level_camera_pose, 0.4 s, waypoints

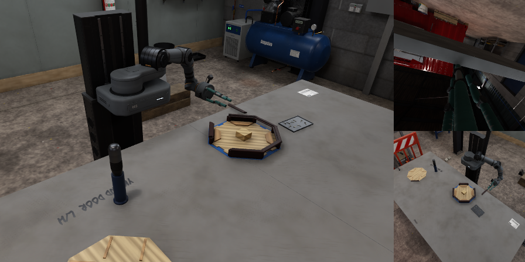R 186 704 1482, 66 0 -75, 38 86 33, 34. Base. Camera 715, 2 52 85, 100 -4 0
R547676620566500425538586533034 B500500500

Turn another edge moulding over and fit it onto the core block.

R551678614565500424538586533034
